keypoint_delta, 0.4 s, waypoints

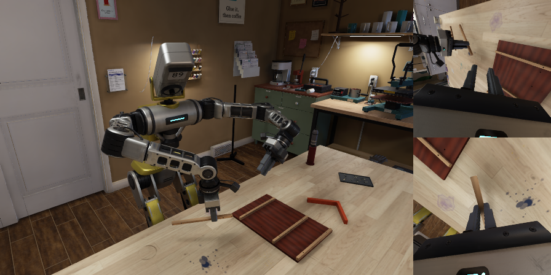R 29 589 749, 12 99 11, 7 11 -99, 10. L 221 482 893, -58 67 -45, 59 74 34, 24. Base. Camera 679, 0 36 93, 100 0 0

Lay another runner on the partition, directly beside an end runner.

R572471517549482517528489542 L513534477469465476486453479 B500500501
